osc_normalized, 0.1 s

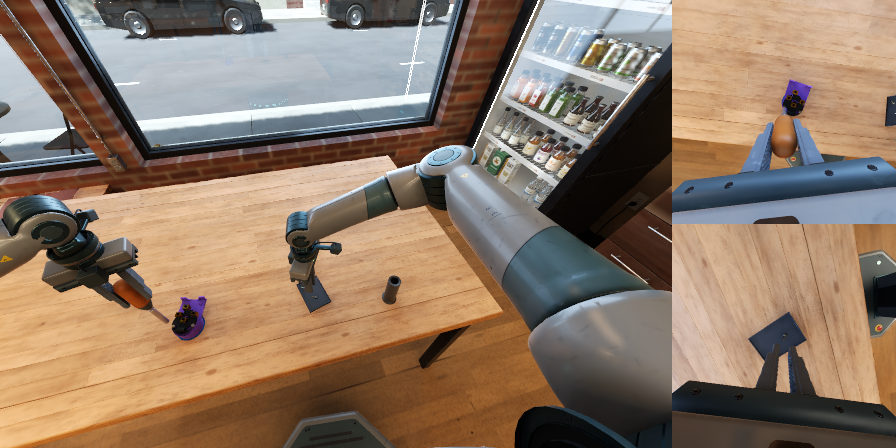R 540 22 81, -1 -1 -100, -94 34 0, 16. L 473 427 231, 1 0 -100, 38 -93 0, 34. Base. Camera 136 -7 781, 68 -9 -73, -13 -99 0

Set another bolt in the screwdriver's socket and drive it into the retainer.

[0.004, -0.001, -0.072, 0.005, -0.006, -0.053, 0.84, 0.000, 0.000, 0.000, 0.000, 0.000, 0.000, 0.62, 0.000, 0.000, 0.000]
